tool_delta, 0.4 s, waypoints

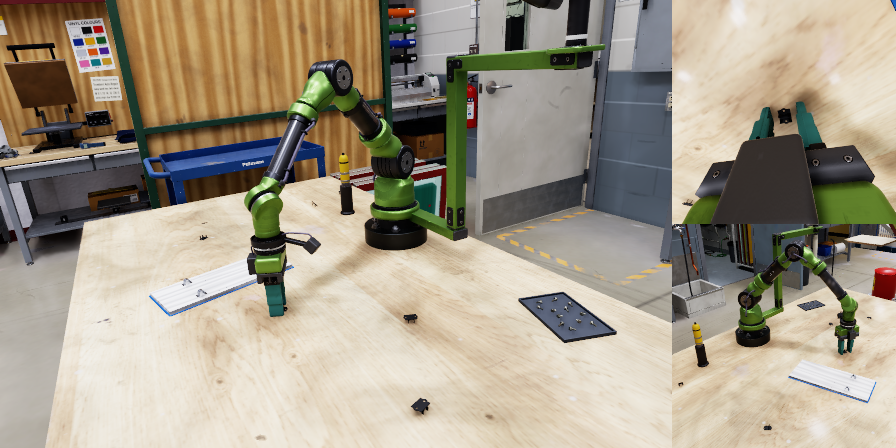R -158 461 836, 0 100 0, -1 0 100, 35. Camera 473, -3 33 94, 100 8 0

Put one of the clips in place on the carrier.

R500500501500500500490
